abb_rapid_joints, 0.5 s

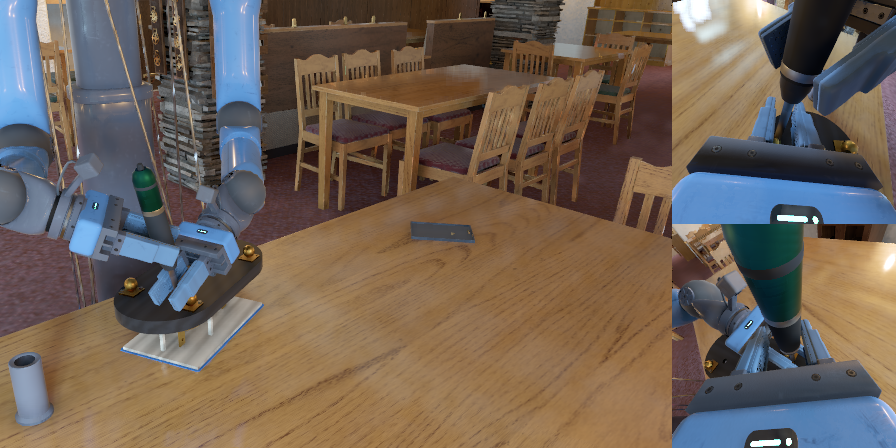R joints 15 6 96 67 -90 110, 528 -127 212, 32 86 -39, 91 -39 -12, 46. L joints -26 7 83 50 -41 122, 532 -135 134, 44 -79 -43, -87 -49 0, 25. Torso joints 724. Base. Camera 1292 -401 573, -74 55 -38, 58 81 3
T_ROB_R: MoveAbsJ [15.3,5.8,96.2,66.6,-90.4,110.2], vmax, fine, tool0;
T_ROB_R: g_MoveTo 45.6;
T_ROB_L: MoveAbsJ [-26.5,6.5,82.6,49.7,-41.2,121.6], vmax, fine, tool0;
T_ROB_L: g_MoveTo 25.4;
Set_torso [724.3];
Set_base [0.0,0.0,0.0];

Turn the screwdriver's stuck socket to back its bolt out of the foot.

T_ROB_R: MoveAbsJ [14.1,12.1,89.2,66.8,-100.8,100.9], vmax, fine, tool0;
T_ROB_R: g_MoveTo 61.8;
T_ROB_L: MoveAbsJ [-20.6,13.5,72.7,63.7,-59.6,102.4], vmax, fine, tool0;
Set_base [-0.2,0.5,0.1];
